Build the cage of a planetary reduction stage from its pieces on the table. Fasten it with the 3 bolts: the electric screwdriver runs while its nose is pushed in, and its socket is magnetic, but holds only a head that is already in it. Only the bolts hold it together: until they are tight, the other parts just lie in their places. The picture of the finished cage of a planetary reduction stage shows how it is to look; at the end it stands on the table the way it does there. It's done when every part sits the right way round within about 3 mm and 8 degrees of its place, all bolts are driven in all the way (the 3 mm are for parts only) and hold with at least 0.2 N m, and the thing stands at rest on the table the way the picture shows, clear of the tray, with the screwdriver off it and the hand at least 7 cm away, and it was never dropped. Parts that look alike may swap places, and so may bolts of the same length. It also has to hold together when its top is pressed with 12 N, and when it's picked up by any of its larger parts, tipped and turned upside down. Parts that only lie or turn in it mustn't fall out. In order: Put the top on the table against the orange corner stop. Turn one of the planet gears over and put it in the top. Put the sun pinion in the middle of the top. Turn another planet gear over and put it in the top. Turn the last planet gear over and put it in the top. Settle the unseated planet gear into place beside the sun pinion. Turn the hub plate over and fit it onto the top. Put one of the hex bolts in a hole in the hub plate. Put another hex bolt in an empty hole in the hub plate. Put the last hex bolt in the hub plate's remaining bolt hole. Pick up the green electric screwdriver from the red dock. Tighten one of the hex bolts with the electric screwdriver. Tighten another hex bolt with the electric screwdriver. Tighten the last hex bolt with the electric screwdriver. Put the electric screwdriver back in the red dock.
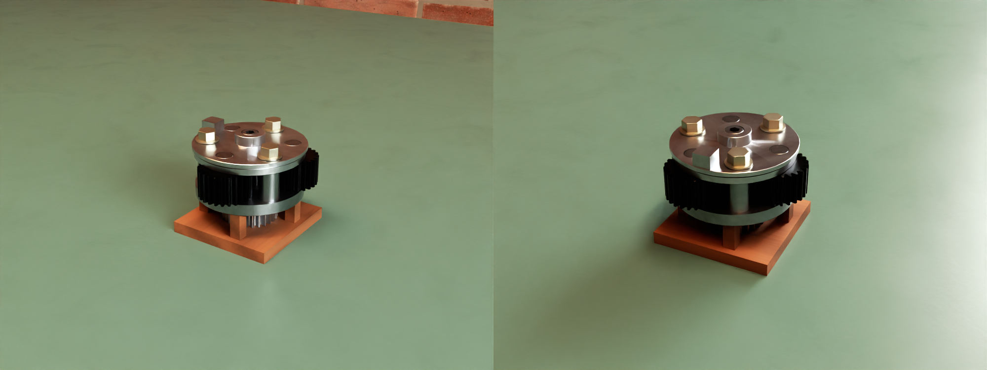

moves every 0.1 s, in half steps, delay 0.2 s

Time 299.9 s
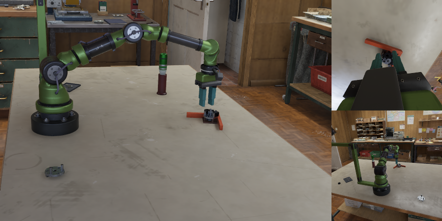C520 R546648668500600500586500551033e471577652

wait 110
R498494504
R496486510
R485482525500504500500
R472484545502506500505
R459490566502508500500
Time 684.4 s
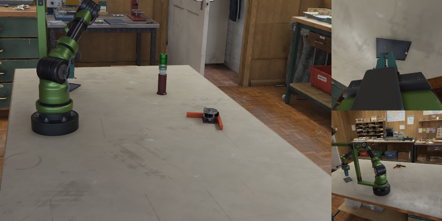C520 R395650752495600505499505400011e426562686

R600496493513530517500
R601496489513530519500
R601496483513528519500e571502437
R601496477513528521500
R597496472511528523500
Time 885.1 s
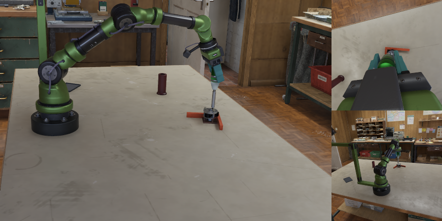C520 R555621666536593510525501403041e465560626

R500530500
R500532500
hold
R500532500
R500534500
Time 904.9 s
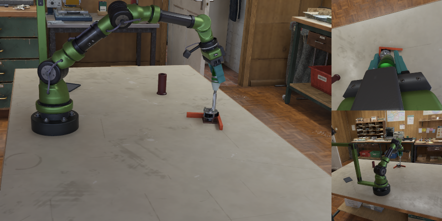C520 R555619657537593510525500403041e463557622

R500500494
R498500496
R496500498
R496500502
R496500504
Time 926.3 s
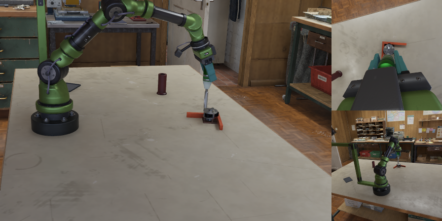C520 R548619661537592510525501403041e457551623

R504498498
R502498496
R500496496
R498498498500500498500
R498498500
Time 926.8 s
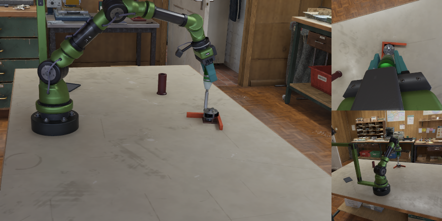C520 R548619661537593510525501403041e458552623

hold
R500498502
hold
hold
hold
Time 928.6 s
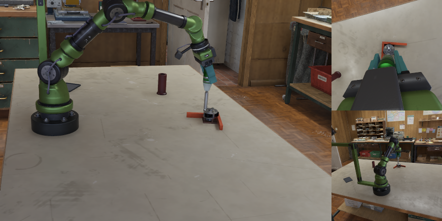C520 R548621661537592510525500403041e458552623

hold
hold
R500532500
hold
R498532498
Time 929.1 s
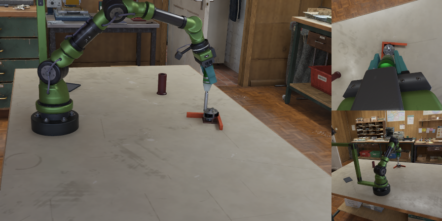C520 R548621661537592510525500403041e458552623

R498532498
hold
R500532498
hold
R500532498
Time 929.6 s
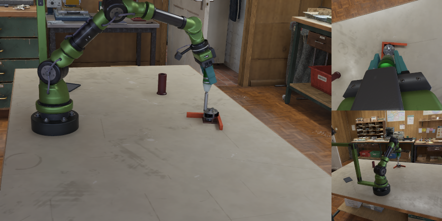C520 R548621661538592510525500403041e458552623

hold
R498532500
hold
hold
R500532498
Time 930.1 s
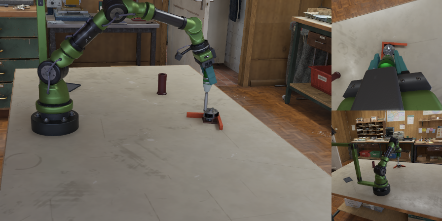C520 R548622661538592510525500403041e458552623

hold
hold
hold
hold
R498532498
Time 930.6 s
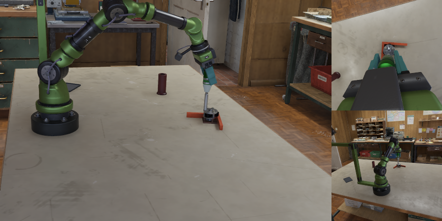C520 R548622662538592510525500403041e458552623

hold
hold
hold
hold
hold
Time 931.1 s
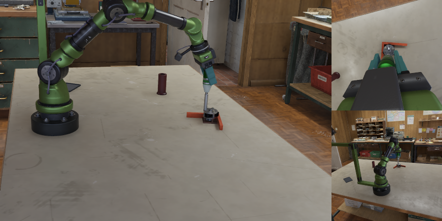C520 R548622661538592510525500403041e458552623

hold
Re487488561
hold
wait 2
R498530500500500502500
R500526504500498504500e517514489
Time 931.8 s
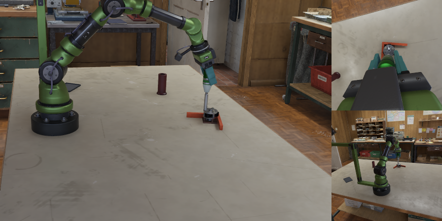C520 R548622661538592510525500403041e455550631

R500520504500498506500e523520477
R502512502502500508500e525522471
R504502500e521522471
R504494498e517518475
R502496496502502502500
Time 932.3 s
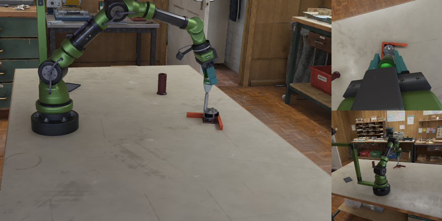C520 R549622662535593509526500403041e458552627

hold
hold
R500498500
hold
hold
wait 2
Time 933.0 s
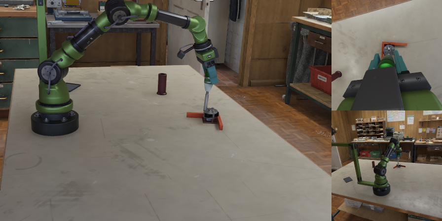C520 R549621661534594510525501403041e460554624

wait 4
R500496500
hold
hold
R500494500
hold
hold
hold
R498494500
hold
R498494500
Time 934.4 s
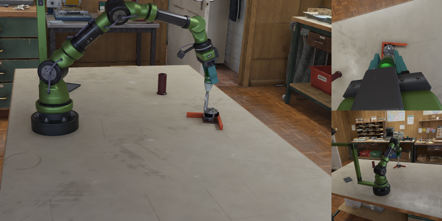C520 R550621661534593510525501403041e460554624

R500494500
R500494500
hold
hold
hold
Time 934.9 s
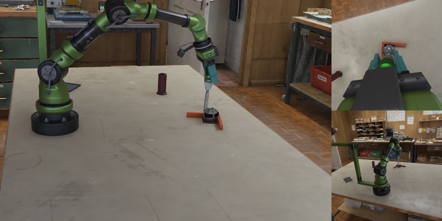C520 R549620661534594510525501403041e460554624

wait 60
R498494498
R498484498
R498472504
R497458518500496502500
R492450536500492502500
R487458561500488500500
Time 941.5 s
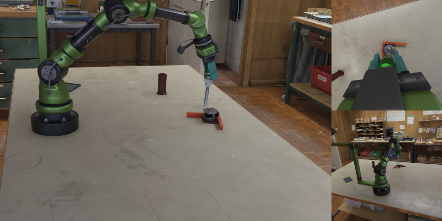C520 R549615663533594510526501403041e459553625

R480472585500484500500
R471484599500482500500
R463490604500480500500e502506534
R461494604500480500500
R459494600502480500500
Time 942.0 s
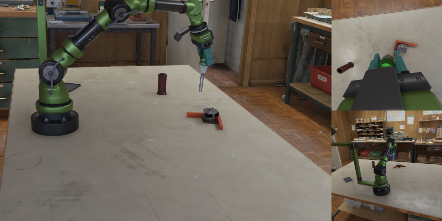C520 R544608682532594514538501408041e459553633

R455494600502480498500
R451494602502480498500
R445494600500480498500
R444494596500480498500
R440494593502480498500
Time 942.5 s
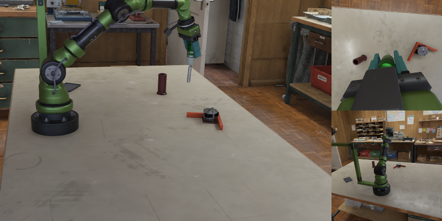C520 R532607710529593521555501416041e458555643

R436494591502480500500
R432494587502480498500
R432496581500480498500
R435496571500482498500
R443500559502484498500e491506522
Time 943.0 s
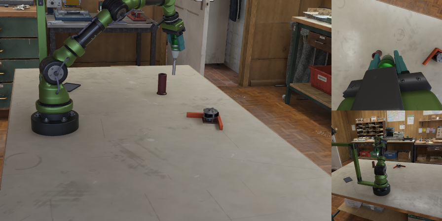C520 R515606734526593527569501428041e455556655

R458510542502488498500
R475524525
R487542511500498500500
R494558504
R500564498
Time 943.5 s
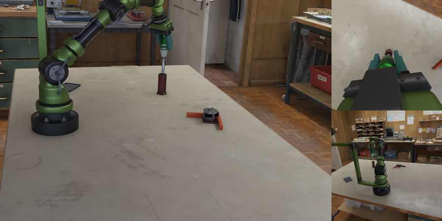C520 R503609746525592530576500436041e452557660

R500562496
R502558496
R502548498
R500532498
R500520498
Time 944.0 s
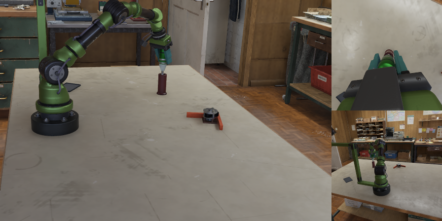C520 R503626746525592530576500436041e455559660

R502512500
R502510500
R500504500
R500502500
R500500500
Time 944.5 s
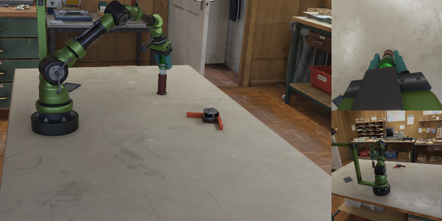C520 R504631746525592530576500436041e456561661

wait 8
R500500498500500500527
hold
hold
hold
hold
hold
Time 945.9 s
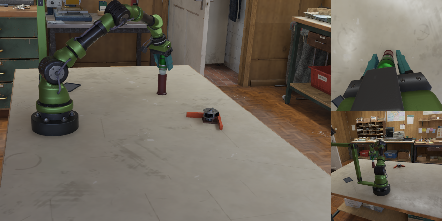C520 R504631746525592530576500435059e456561660

hold
R496492498
R494482496
R490466490
R487454485
R487440483
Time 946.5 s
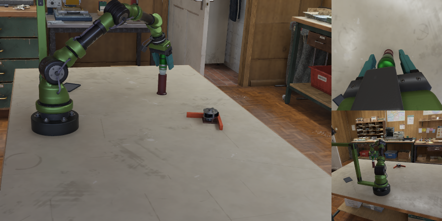C520 R503630745525592530576500436068e456560660

R491434486e487476479
R494434490
R496438494
R496452498
R498470500
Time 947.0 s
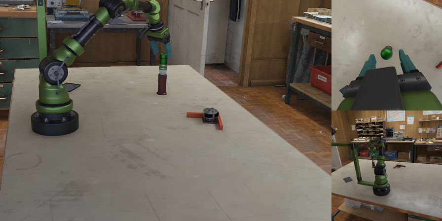C520 R500614742525592530576500436068e452553655

R500486500
hold
hold
hold
hold
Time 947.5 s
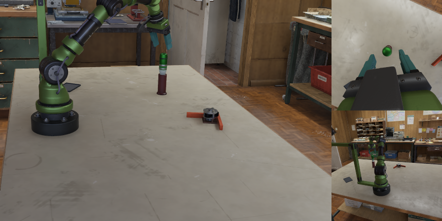C520 R500607741525592530576500436068e450552655

hold
hold
hold
hold
hold
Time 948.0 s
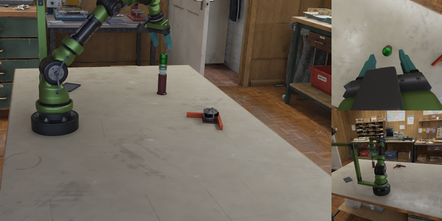C520 R500607741525592530577500436068e450552655

hold
hold
hold
hold
hold
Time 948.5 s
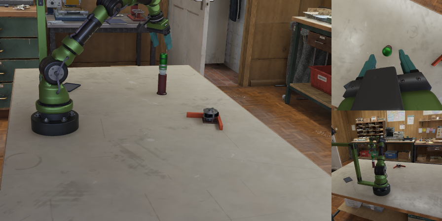C520 R500607741525592530577500436068e450552655

done
